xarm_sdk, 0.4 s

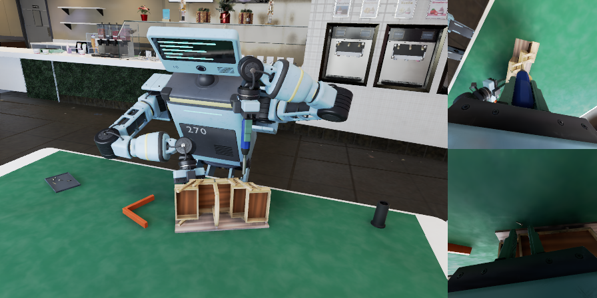R 417 57 790, 39 28 -88, -59 81 0, 24. L 412 244 1074, 0 0 -100, 90 43 0, 28. Base. Camera 1278 437 1386, -89 -27 -38, -31 95 3
right.set_servo_cartesian([416.9, 56.6, 789.8, -179.7, 28.4, -143.6])
right.set_gripper_position(183)
left.set_servo_cartesian([412.1, 244.2, 1074.5, 179.9, -0.2, 115.2])
left.set_gripper_position(219)
base.move(0.0, 0.0, 0.0)

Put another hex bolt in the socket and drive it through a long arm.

right.set_servo_cartesian([419.2, 58.9, 777.3, -180.0, 30.2, -140.5])
right.set_gripper_position(121)
left.set_servo_cartesian([412.0, 244.3, 1075.2, 179.7, -0.1, 115.2])
left.set_gripper_position(2)
base.move(-0.1, 0.1, 0.0)
